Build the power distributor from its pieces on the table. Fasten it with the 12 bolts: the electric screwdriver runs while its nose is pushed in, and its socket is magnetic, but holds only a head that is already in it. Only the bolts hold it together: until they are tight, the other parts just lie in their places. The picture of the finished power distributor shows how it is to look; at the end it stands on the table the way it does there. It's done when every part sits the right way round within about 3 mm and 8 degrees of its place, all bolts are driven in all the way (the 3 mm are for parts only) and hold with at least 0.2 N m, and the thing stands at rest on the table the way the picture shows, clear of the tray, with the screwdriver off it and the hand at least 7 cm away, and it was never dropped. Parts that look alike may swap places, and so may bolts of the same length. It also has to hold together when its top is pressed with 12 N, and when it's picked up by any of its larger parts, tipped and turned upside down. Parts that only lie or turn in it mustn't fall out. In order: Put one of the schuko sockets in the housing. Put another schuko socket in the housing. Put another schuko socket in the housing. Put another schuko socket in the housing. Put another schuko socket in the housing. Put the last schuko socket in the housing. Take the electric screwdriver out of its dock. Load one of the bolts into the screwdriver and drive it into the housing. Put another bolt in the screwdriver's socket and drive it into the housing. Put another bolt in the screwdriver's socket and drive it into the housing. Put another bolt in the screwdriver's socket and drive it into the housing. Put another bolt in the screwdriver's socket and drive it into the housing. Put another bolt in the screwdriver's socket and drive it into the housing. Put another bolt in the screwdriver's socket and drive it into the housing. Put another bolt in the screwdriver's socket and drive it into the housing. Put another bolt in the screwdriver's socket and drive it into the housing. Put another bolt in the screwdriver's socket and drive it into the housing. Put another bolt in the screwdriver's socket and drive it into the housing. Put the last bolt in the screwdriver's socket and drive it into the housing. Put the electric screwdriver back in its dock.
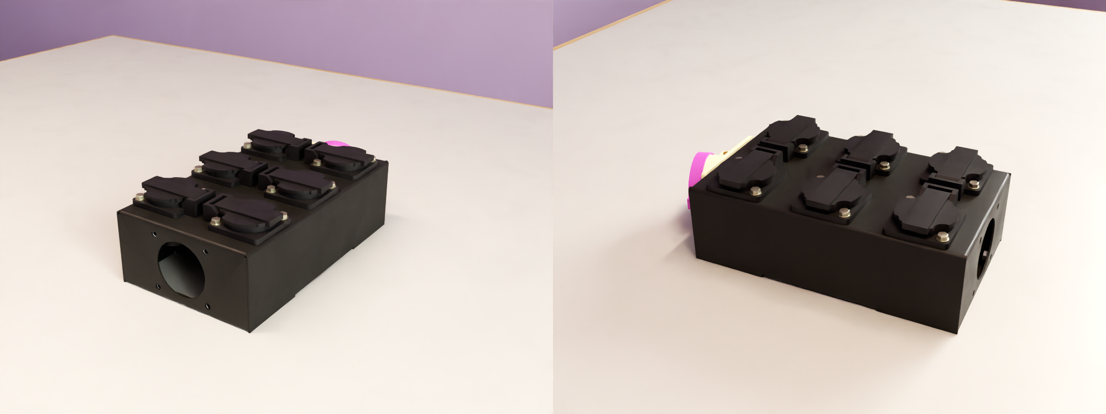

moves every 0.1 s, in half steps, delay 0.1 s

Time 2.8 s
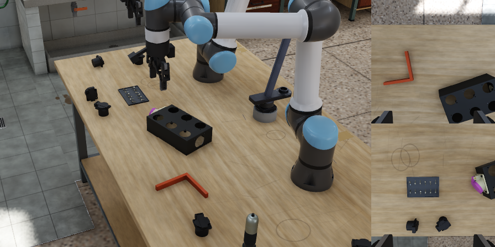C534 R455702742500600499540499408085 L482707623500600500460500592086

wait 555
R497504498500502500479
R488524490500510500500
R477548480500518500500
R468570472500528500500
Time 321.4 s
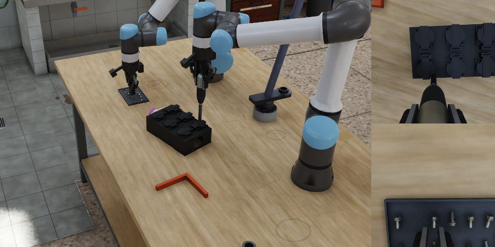C534 R449787748501600500460500592010 L521735673500600498436502577034

L502510501
hold
hold
L500510500
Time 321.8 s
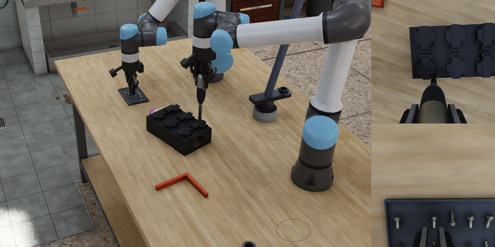C534 R449787748501600500460500592010 L521735673500600498436502577034

hold
L500510500
hold
L503512499
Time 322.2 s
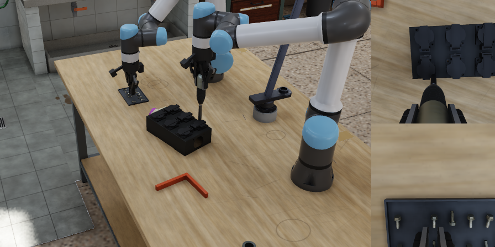C534 R449787748501600500460500592010 L521735673500600498436502577034

hold
hold
L500510500
hold
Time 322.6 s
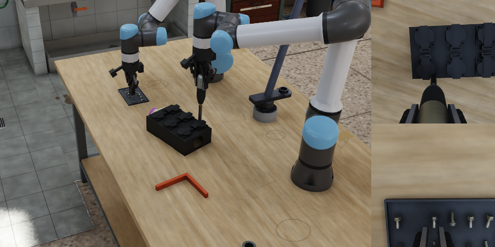C534 R449787748501600500460500592010 L521735673500600498436502577034

hold
L502510501
hold
L500510500
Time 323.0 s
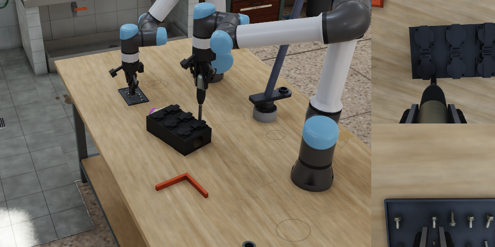C534 R449787748501600500460500592010 L521735673500600498436502577034

hold
L500510500
L503510499
hold
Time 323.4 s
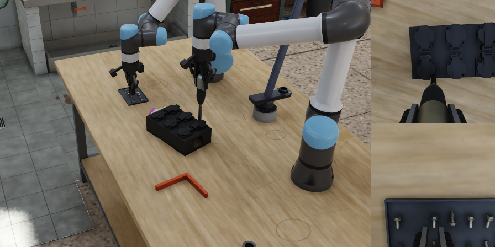C534 R449787748501600500460500592010 L521736673500600498436502577034

hold
L500510500
hold
hold
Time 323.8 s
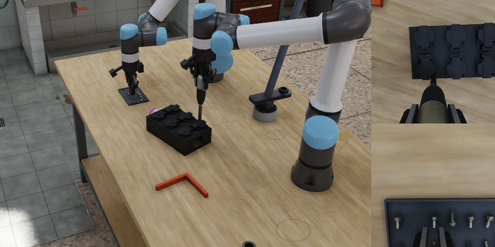C534 R449787748501600500460500592010 L521736673500600498436501577034

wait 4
L502508501
L502502501
L502490501
L500470500
L495456511500496500500
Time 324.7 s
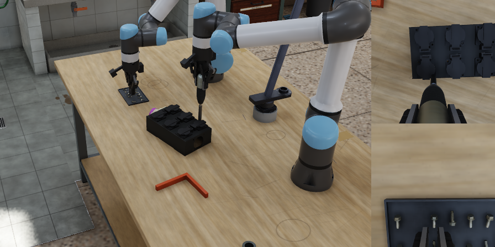C534 R449787748501600500460500592010 L521734673500600498436501577034

L478450538500488500500
L462460566500482500500
L452472581501476498500
L449480586503474499500
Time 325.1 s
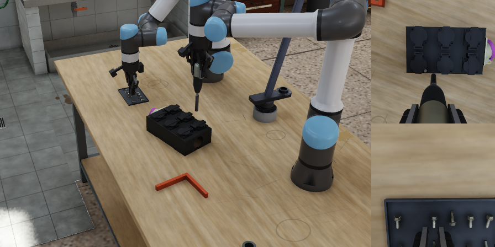C534 R449787748501600500460500592010 L515725683500600497429502570034

L445482591502472501500
L448482590502474501500
L448482590502474501500
L451484583502474501500
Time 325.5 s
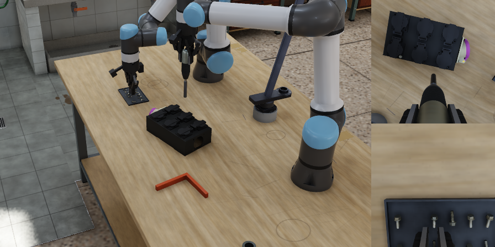C534 R449787748501600500460500592010 L504721702500600498416502554034

L464488562500480500500
L478492538500490500500
L489496517502496501500
hold
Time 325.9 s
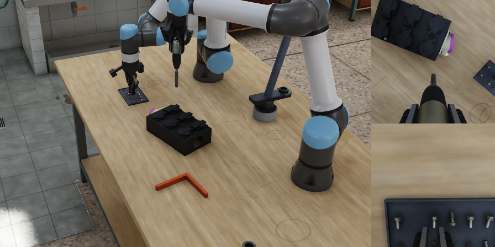C534 R449787748501600500460500592010 L497719714501600497410502544034

hold
hold
hold
hold
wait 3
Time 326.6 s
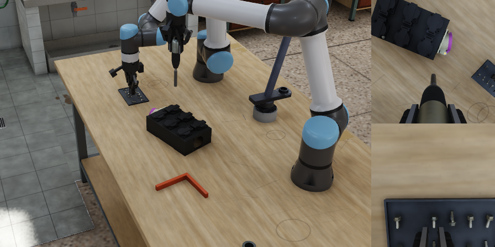C534 R449787748501600500460500592010 L497719714500600498410501543034

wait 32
R500502500
R500506500500498500500
R498508499
R498510499
R500510500
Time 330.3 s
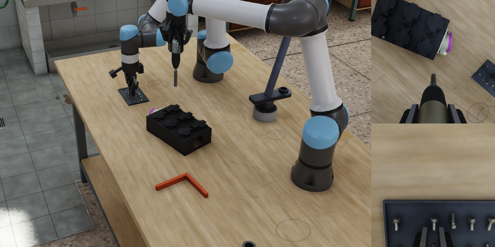C534 R448788748501600500459500591010 L497719714500600498410501543034

R502510501
R500508500
R500508500
R500506500
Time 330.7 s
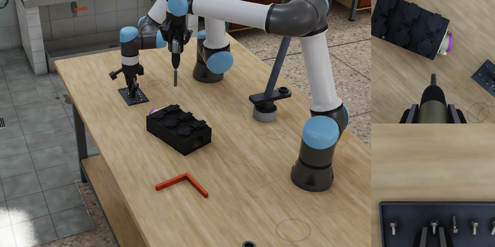C534 R448790748501600500459500591010 L497719714500600498410501543034

R500506500
hold
R500500500
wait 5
R500500500500500500490
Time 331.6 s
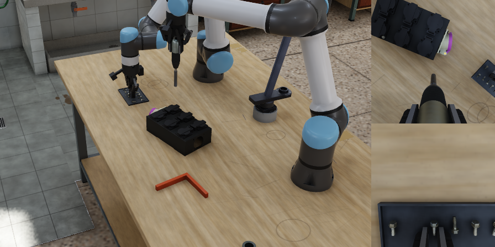C534 R448791748501600500459500591010 L497719714500600498410501543034

hold
hold
hold
hold
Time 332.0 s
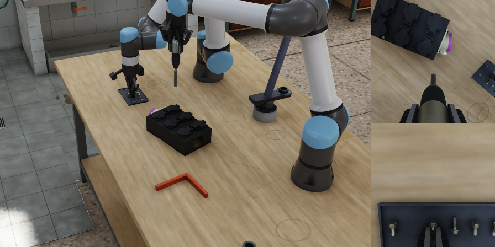C534 R448791748501600500459500591003 L497719714500600498410501543034

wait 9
R500492500
R500476500
R504466498499492497500
R512466493498480489500
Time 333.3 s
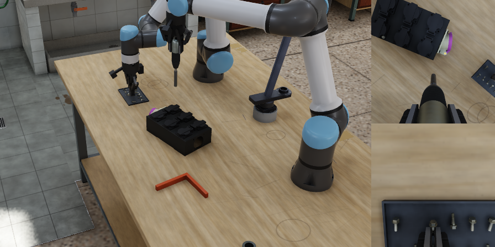C534 R449786747501600500457501590003 L497719714500600498410501543034

R515474491494472484500
R517482489493468481500
R517490489492468483500
R515494488492468483500
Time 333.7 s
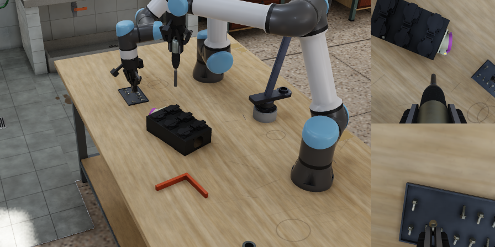C534 R452782745513599497439511578003 L497719714500600498410501543034

R516494487489468483500
R518494488489468483500
R517496489488468482500
R517496489487468484500
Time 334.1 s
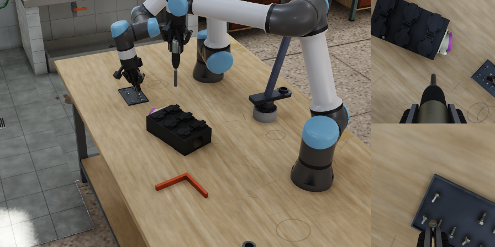C534 R456781743526596494424525560003 L497719714500600498410501543034

R517494489487470484500
R517494489484472485500
R518494488482472484500
R518494488482472484500
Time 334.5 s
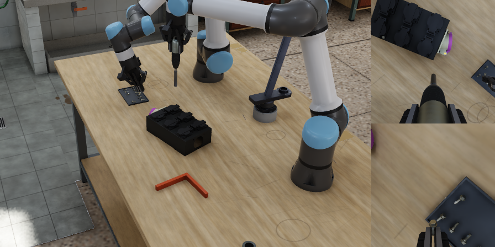C534 R460780740538592490416539538003 L497719714500600498410501543034

R519494489481472485500
R519494486480474487500
R518494488480472487500
R518494488478474486500
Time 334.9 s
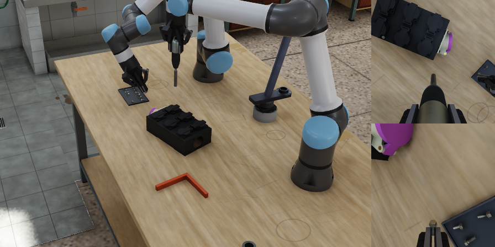C534 R464779737550586487415551513003 L497719714500600498410501543034

R516494487477476485500
R516494487475476486500
R518494488475476486500
R518492488474478488500
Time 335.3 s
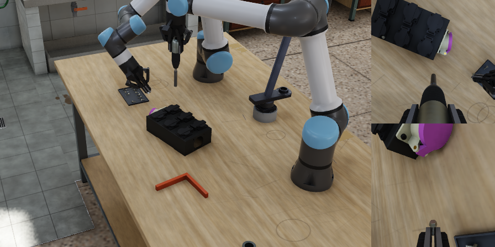C534 R468777734561577482421559487003 L497719714500600498410501543034

R518494488473478487500
R518494488470478488500
R519494489470480488500
R520494487470482488500
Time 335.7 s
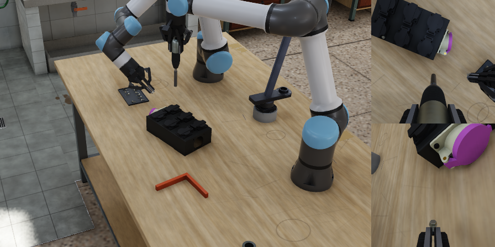C534 R472776732570568478430560461003 L497719714500600498410501543034

R520494487469482489500
R518492488468484491500
R518494488468486491500
R519492486468486491500
